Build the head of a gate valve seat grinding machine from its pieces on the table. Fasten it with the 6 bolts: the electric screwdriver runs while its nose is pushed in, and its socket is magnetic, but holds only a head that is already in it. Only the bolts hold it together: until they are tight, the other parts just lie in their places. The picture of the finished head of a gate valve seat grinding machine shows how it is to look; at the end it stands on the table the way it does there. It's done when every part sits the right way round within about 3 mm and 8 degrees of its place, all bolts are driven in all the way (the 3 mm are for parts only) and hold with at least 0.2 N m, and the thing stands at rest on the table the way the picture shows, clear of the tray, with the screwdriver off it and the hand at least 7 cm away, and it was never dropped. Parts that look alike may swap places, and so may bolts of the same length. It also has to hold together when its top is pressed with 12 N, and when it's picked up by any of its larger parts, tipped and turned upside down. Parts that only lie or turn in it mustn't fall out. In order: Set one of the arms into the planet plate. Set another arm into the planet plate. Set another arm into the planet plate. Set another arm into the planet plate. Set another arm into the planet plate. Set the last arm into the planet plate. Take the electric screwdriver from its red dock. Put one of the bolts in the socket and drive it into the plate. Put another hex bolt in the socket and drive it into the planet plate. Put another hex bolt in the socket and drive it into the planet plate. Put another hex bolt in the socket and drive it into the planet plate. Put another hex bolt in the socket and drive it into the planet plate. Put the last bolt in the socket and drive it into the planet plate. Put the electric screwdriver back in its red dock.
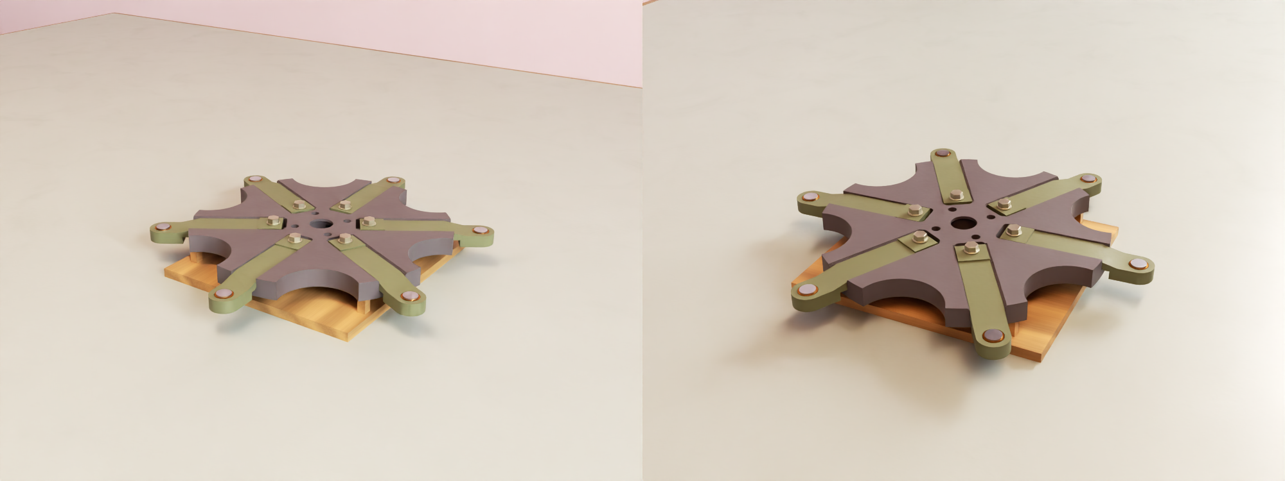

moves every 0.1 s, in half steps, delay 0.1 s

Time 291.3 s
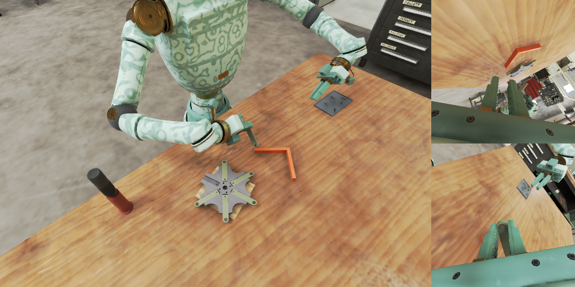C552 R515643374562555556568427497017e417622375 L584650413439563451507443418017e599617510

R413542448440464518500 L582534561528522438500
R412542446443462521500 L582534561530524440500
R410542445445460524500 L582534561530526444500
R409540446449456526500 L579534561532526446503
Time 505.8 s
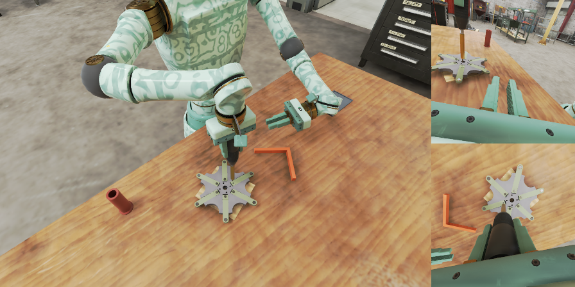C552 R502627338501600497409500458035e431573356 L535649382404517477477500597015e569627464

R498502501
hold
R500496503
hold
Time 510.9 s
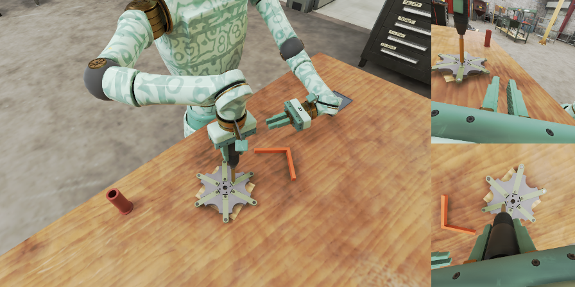C552 R503630338501600497409500458035e431575356 L535649382404517477477500597015e569627464

R498500501
R498502501
R498504501
R500504500
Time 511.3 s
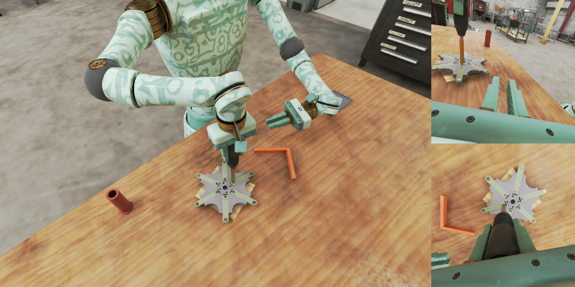C552 R502631338502600497409500458035e431575356 L535649382404517477477500597015e569627464

R501502502
R500502503
hold
R498496501
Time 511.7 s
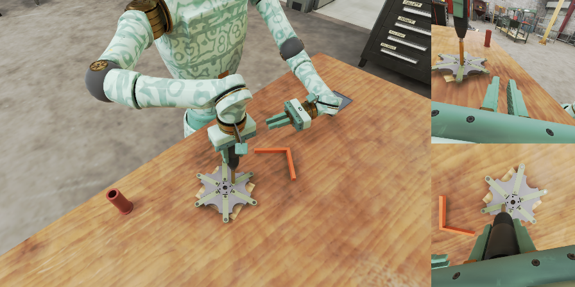C552 R502633338501600497409500458035e431576356 L535649382404517477477500597015e569627464

hold
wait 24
R500500503
R500502503
R500508500
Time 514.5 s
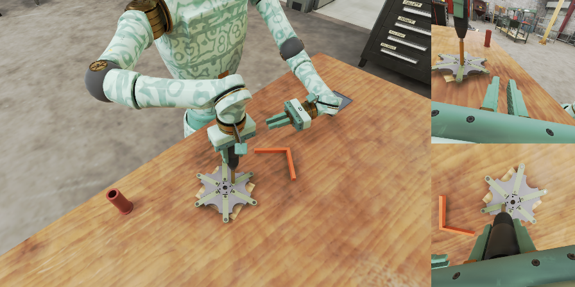C552 R502632338501600497409500458035e431576356 L535649382404517477477500597015e569627464

R500510500
R500510500
hold
R498508501
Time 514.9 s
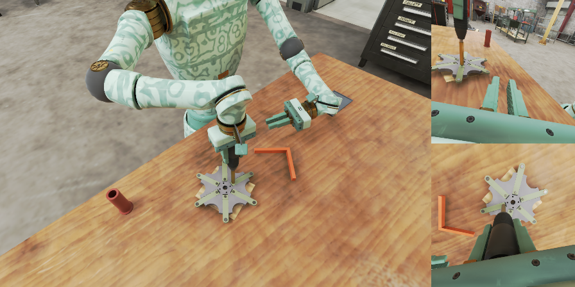C552 R502633338501600497409500458035e431576356 L534649382404517477477500597015e569627464

hold
hold
R500508500
hold
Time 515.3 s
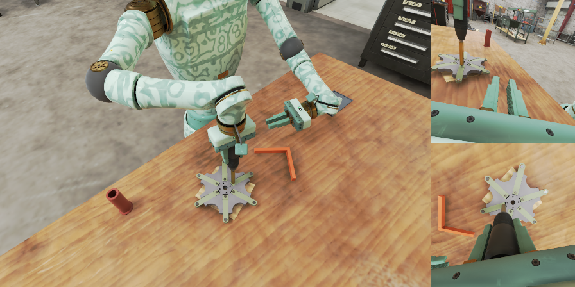C552 R502634338501600497409500458035e431576356 L534649382404517477477500597015e569627464

hold
hold
hold
hold
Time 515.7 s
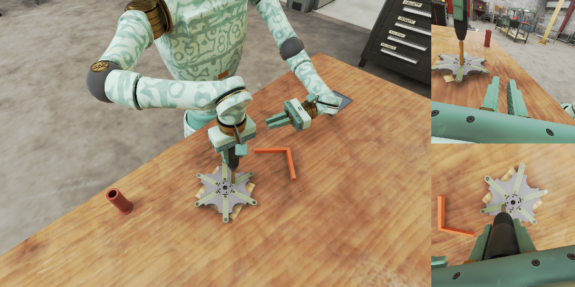C552 R502634338501600497409500458035e432577356 L534649382404517477477500597015e569627464

R497508500
hold
hold
R500508500
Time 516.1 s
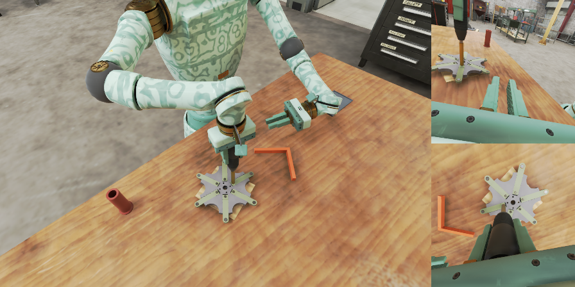C552 R502634338501600497409500458035e431577356 L534649382404517477477500597015e569627464

hold
hold
hold
R498508501
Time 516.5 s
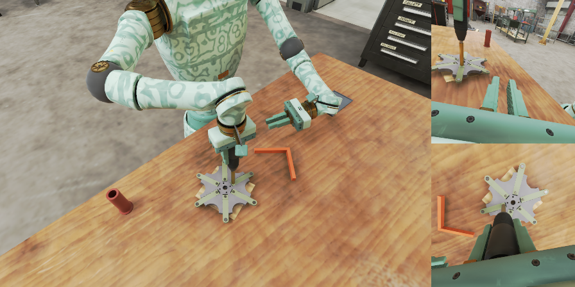C552 R502634338501600497409500458035e432577356 L534649382404517477477500597015e569627464

hold
hold
hold
R500508500
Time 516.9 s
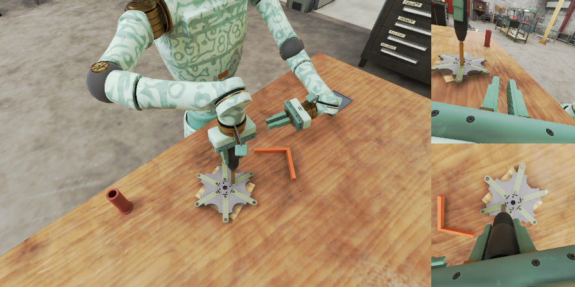C552 R502634338501600497409500458035e431577356 L534649382404517477477500597015e569627464

hold
hold
R498508501
hold
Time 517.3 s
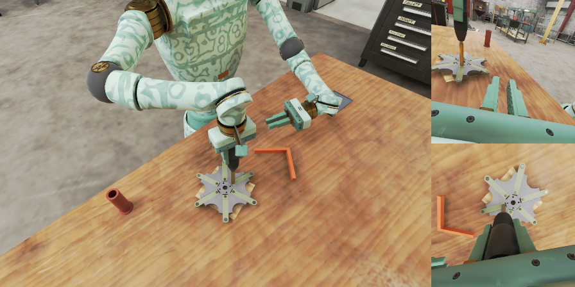C552 R503635338501600497409500458035e432577356 L534649382404517477477500597015e569627464

hold
hold
hold
R500508500
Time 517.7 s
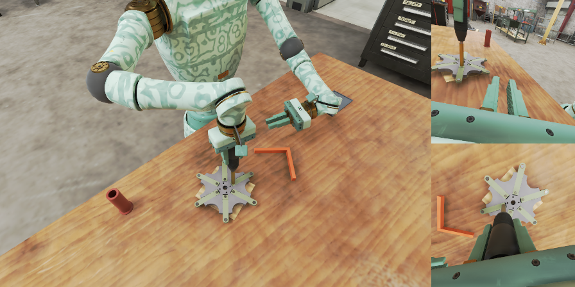C552 R502635338501600497409500458035e431577356 L534649382404517477477500597015e569627464

hold
R498508501
hold
hold
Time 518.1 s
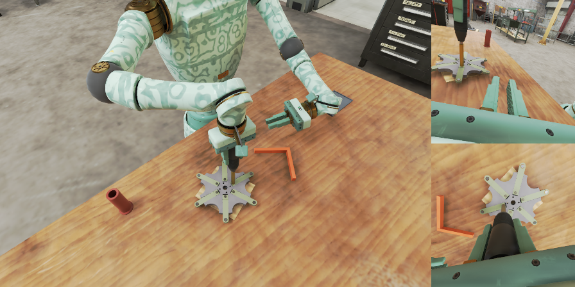C552 R502635338501600497410500457035e431577356 L534648382404517477477500597015e569627464

R500508500
hold
hold
hold
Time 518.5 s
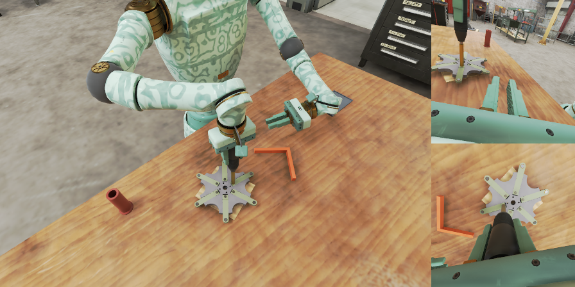C552 R502635338501600497409500458035e432577356 L534648382404517477477500597015e569627464

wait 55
R500502500
R498496501
R497490500
R494484499
R483468498
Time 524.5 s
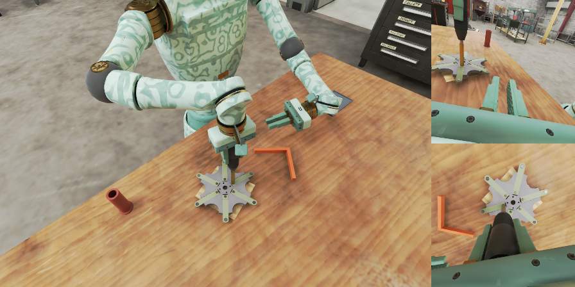C552 R502634338501600497409500458035e431577356 L535649382404517477477500597015e569627464

R465454497
R442454494
R423454488
R409458486
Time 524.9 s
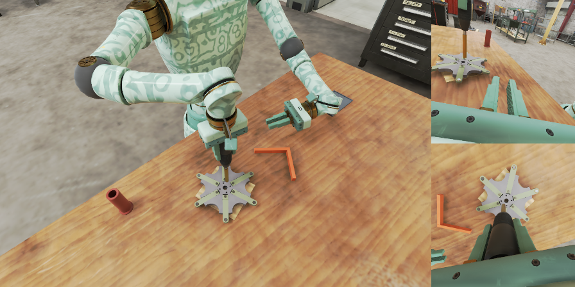C552 R495626337502600497409500458035e424573357 L535648382404517477477500597015e569627464

R401462485
R398464485
R396464486
R396466486
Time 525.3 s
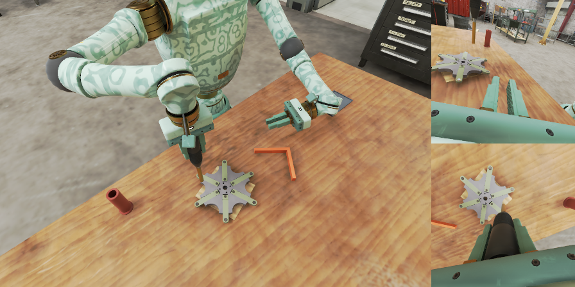C552 R475618333502600497409501458035e407571362 L534649382404517477477500597015e569627464

R398468485500500500500
R397468483
R394468483
R394468483
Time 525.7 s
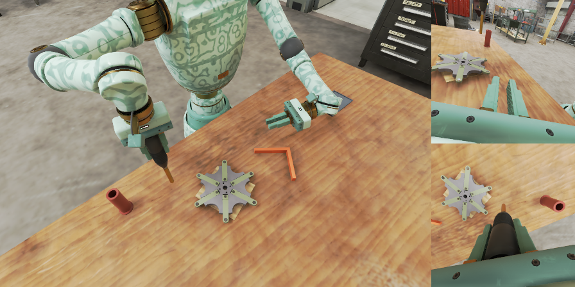C552 R452612329502600497409501458035e393572371 L534649382404517477477500597015e569627464

R397468483
R398470485
R400472483
R408482487
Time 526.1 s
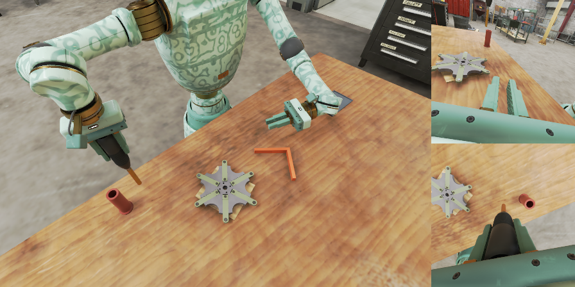C552 R433606326503600497409501458035e383573378 L534649382404517477477500597015e569627464

R420492488
R441504492
R462514496
R482518499
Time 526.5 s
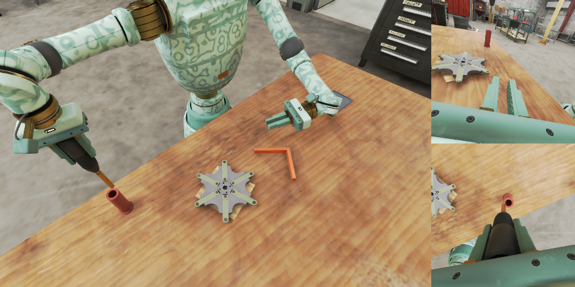C552 R413604322503600497409501458035e379574383 L534649382404517477477500597015e569627464

R493514500
R500506503
hold
R501498502
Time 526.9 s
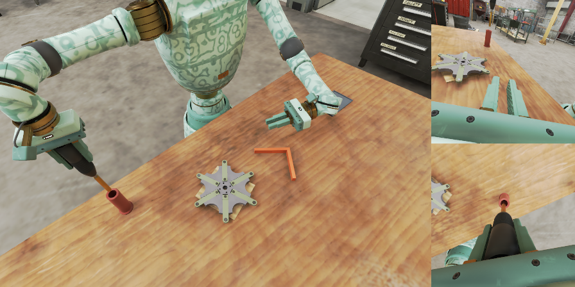C552 R411608322502600497409501458035e378575385 L534649382404517477477500597015e569627464

hold
hold
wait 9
R498498501
R498504501
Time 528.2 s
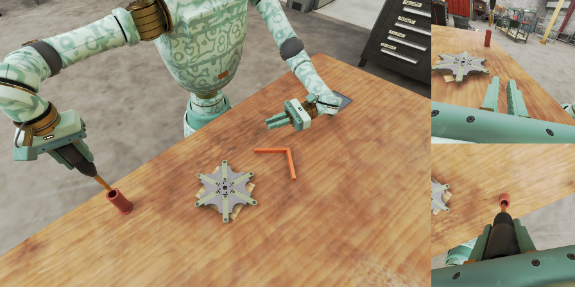C552 R411608322502600497409501458035e378575385 L534649382404517477477500597015e569627464

R498514501
R498528501
R498542501498498501500
R500556503
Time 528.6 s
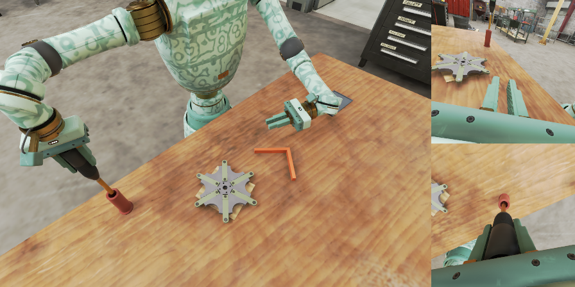C552 R411613322502600497409500458035e377575385 L534649382404517477477500597015e569627464

R500564503
R500568503e493514508
R498566501 Le500500500
R498554501e498508504
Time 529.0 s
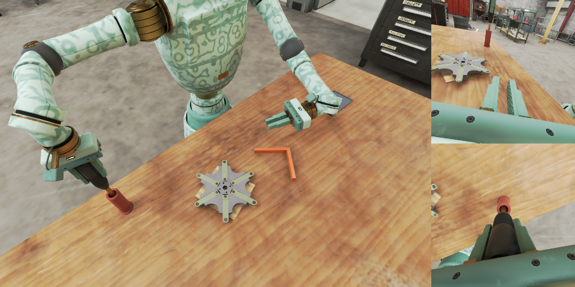C552 R411628322501600497410500457035e376577387 L534649382404517477477500597015e569628464

R497540502 Le498492497
R498532504e498506501
R500520503 Le498494497
R500516503
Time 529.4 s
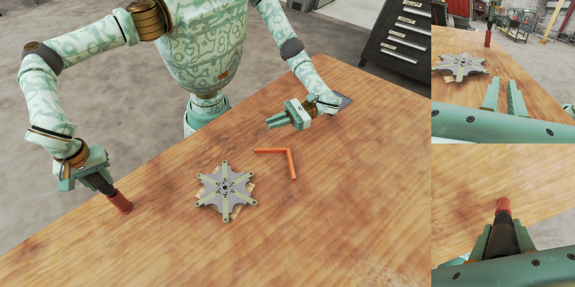C552 R410637322502600497410500457035e375577388 L534649382404517477477500597015e569628464

R500508500
hold
hold
R500496503
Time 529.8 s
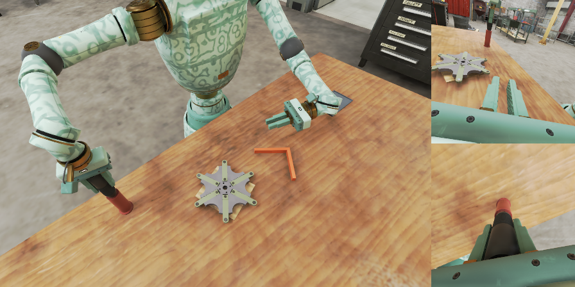C552 R410639322502600497410500457035e376577387 L534649382404517477477500597015e569627464

hold
hold
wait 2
R500498503500502500529
hold
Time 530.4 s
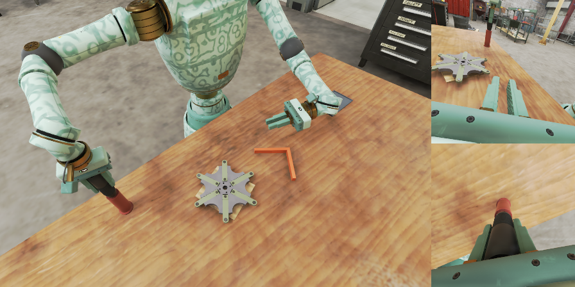C552 R410639322502600496410500457035e375577388 L534649382404517477477500597015e569627464

hold
hold
R500500500
hold
R501496502
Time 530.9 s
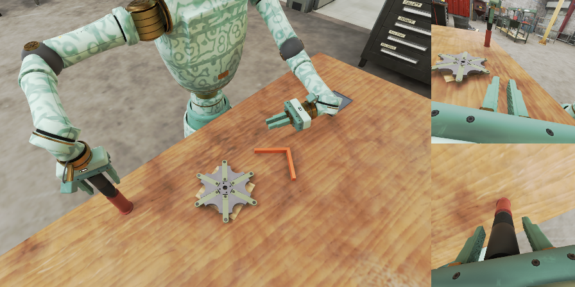C552 R410639322502600496409500458064e375577388 L534649382404517477477500597015e569627464

R500488500
R500474500
R500456503e498506501
R500440503 Le500500500
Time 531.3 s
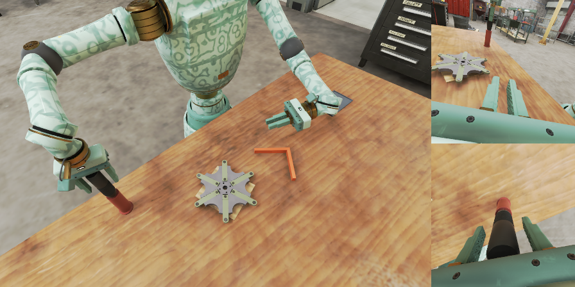C552 R410635322502600496409500458064e375577388 L534649382404517477477500597015e569627464

R500428503
R501420504
R499428506
R500440503
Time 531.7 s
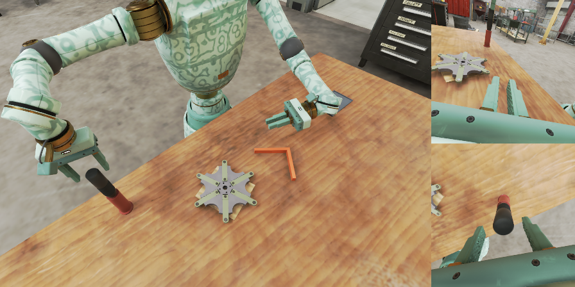C552 R410620323502600496409500458064e375576388 L534649382404517477477500597015e569627464

R498458501
R498474501
hold
hold
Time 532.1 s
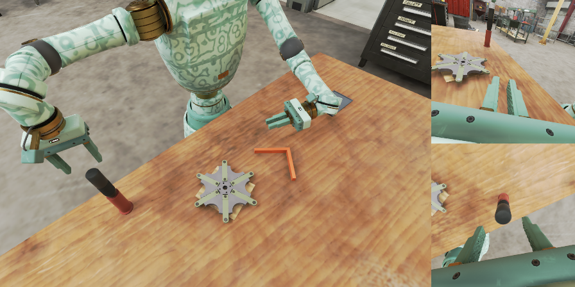C552 R410612323502600496409500458064e376575387 L534649382404517477477500597015e569627464

hold
hold
hold
hold
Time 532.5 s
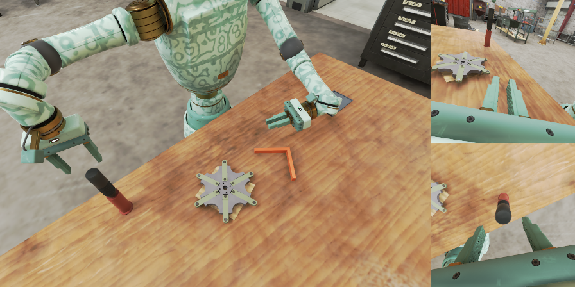C552 R410612323502600496409500458064e376575387 L534649382404517477477500597015e569627464

hold
hold
hold
hold
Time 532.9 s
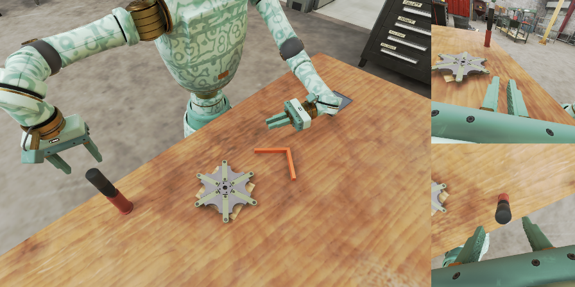C552 R410612323502600496409500458064e376575387 L534649382404517477477500597015e569627464

done
